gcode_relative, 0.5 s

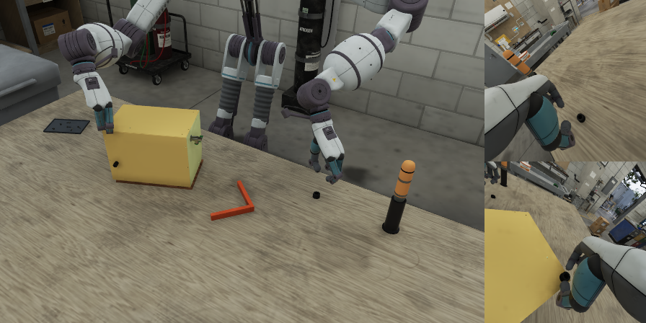R 853 -6 196, 0 0 -100, 60 80 0, 16, tips 24 32 133, 26 83 135, 9 55 93. L 595 601 68, 0 0 -100, -53 -85 0, 20, tips 24 -30 133, 25 -87 135, 8 -54 93. Base. Camera 1609 871 856, -71 -39 -58, -48 88 0

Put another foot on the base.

T1 G91 G1 X0.0 Y0.0 Z0.0 A0.0 B0.0 C0.0 S16.1
T2 G91 G1 X10.9 Y-3.2 Z-31.9 A0.0 B0.0 C0.5 S20.3
